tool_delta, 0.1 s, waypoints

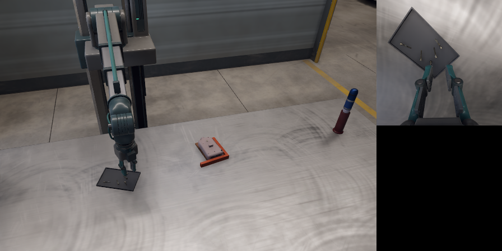R -217 821 781, -4 100 7, 81 -1 59, 25. Base. Camera 888, 1 62 79, 100 -1 0

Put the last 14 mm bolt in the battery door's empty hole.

R498481519499493511501 B500500500
